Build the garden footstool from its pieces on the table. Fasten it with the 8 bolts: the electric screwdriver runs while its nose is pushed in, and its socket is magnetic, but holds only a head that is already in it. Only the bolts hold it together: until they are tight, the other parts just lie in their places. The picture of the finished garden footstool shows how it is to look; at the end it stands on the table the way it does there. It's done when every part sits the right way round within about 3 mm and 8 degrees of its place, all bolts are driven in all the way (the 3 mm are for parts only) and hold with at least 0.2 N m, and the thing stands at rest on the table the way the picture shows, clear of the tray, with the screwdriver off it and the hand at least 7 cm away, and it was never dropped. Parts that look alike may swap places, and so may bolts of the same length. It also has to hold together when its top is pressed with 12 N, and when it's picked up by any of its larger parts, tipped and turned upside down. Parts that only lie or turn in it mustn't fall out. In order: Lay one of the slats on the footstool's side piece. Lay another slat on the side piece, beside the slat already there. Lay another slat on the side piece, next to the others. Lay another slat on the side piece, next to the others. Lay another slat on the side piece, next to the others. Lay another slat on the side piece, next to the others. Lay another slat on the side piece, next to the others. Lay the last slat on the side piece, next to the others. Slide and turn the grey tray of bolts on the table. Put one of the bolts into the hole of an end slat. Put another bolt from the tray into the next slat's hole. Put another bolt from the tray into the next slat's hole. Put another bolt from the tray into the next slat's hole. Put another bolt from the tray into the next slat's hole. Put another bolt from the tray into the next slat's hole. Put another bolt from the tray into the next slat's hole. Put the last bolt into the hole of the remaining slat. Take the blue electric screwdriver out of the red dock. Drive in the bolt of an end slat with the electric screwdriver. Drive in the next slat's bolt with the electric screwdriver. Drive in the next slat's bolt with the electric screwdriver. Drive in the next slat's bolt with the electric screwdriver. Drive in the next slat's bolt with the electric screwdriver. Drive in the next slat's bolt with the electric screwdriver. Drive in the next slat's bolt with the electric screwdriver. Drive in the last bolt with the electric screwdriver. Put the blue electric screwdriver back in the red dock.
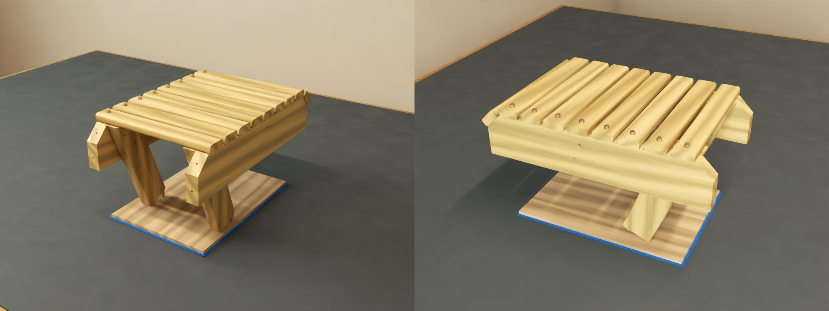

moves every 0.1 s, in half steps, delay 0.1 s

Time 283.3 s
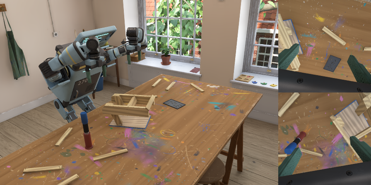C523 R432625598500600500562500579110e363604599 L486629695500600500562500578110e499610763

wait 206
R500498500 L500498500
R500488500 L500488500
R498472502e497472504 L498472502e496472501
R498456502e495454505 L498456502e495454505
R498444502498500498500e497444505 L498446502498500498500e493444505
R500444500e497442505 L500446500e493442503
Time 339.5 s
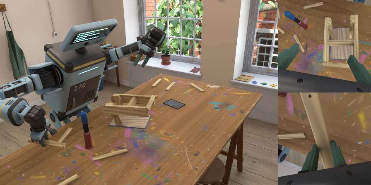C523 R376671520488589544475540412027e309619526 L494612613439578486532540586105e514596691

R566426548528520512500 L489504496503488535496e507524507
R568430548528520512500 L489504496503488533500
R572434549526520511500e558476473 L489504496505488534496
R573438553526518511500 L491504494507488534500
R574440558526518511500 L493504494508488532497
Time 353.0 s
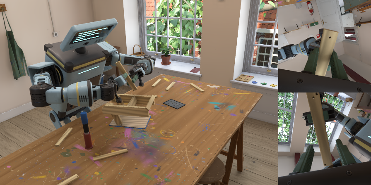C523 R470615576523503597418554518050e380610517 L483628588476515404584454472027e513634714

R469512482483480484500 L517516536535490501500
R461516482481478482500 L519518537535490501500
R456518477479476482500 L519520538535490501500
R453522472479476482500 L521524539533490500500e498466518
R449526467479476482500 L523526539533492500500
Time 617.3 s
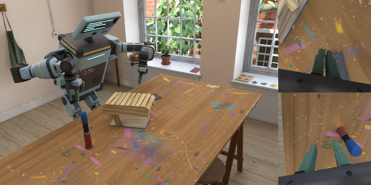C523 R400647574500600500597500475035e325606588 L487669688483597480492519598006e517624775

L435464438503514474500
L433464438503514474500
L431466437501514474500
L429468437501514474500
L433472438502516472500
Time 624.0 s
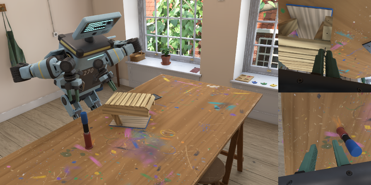C523 R400647574500600500597500475035e325605588 L450666651549585480539499592006e487600700

L500502500
L500504502
L500504502
L500506500
L500506500
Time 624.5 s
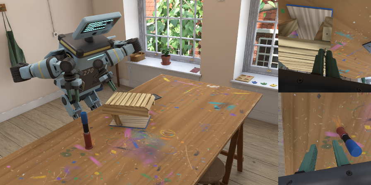C523 R400647574500600500597500475035e325605588 L450666651549585479539499592006e487600700

L502506498
L500504498
hold
L502502500
hold
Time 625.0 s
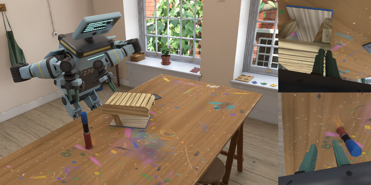C523 R400647574500600500597500475035e325605588 L450668651549585480539499592006e487601700

hold
hold
L500500498500500500500
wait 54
L502500500500500500515
L502500500500500500507
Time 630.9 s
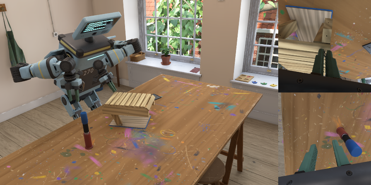C523 R400647574500600500597500475035e325605588 L450668651549585480539499592016e488601700

L500502500
hold
L498498500
L498494502
L496488501
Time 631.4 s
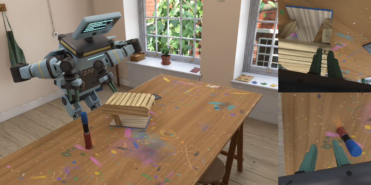C523 R400647574500600500597500475035e325605588 L450667651549585480539499592013e487600700

L493478505499498504500
L491472506498496508500
L492470509496492511500
L495472513494488517500
L504476519496484522500
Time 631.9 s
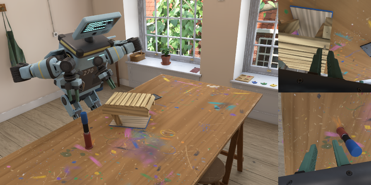C523 R400647574500600500597500475035e325605588 L448661653543588480535504594013e490598703

L512484523495480525500
L521492527493480527500
L528498532493480527504
L535504540492480529500
L542510543492480529500
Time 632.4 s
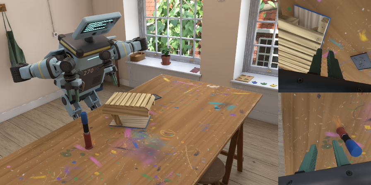C523 R400647574500600500597500475035e325605588 L455658662522595479512518598017e505603719

L548516546493480527500
L552518547493482527500
L560522549493482527500
L565526550494480527500
L565530552494480527500
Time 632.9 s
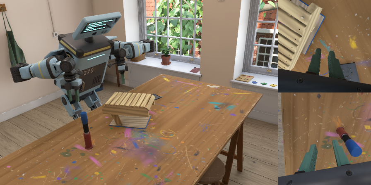C523 R400647574500600500597500475035e325605588 L470664675500597475488525596017e517615750

L565534552493480527500e507534628
L565538550493480527500
L565538550493480527504
L570540549493480527500
L568542546493482527500
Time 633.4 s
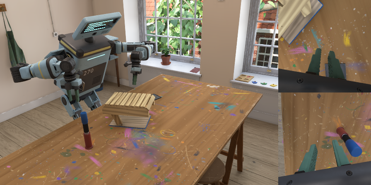C523 R400647574500600500597500475035e325605588 L487673688482593467465525590021e516624783

L566546546493480527500
L561546543493480525500
L556544538493480527500
L551542531493480527503e483506533
L544546525493480527500
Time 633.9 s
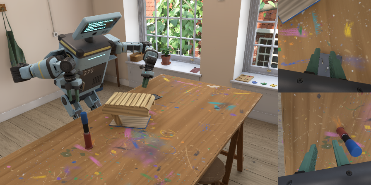C523 R400647574500600500597500475035e325605588 L504685700466583456443519580021e509628800

L535546519493480527500
L527544516493480527496
L523538509493480525500
L514538503493482525500
L503538495494484521500
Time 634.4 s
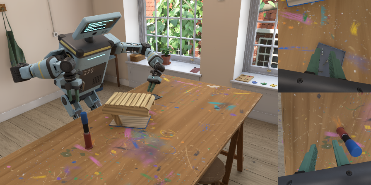C523 R400647574500600500597500475035e325605588 L512698704455567441424506565020e507634802

L498534491497488516500
L496526491498492512500
L495518493
L495512497
L498506498500500500500
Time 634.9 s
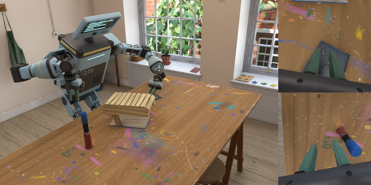C523 R400647574500600500597500475035e325605588 L511705702453562437420500560020e507638800

hold
L500500500
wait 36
L500500500500500500493
L498502498
L497506495
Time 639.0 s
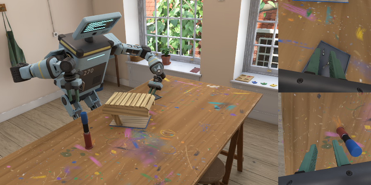C523 R400647574500600500597500475035e325605588 L511705702453562437420500560020e507639799

L493514493500498500500
L494518491
L494518491
L494518491
L495514495
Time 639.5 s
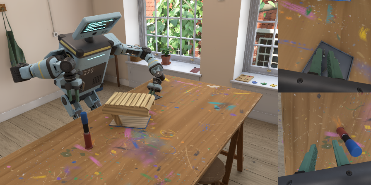C523 R400647574500600500597500475035e325605588 L509710700454562437419500559013e507641797

L498508498
L500506500
L500504500
L500504500
L500504500500498500487
hold
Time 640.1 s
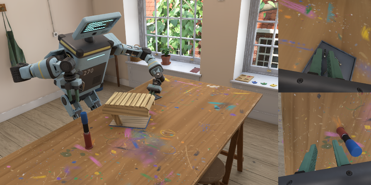C523 R400647574500600500597500475035e325605588 L509711699454562436419500559012e507642797

L500504502500500500500
hold
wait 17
L500502500
L500496500
L498488500
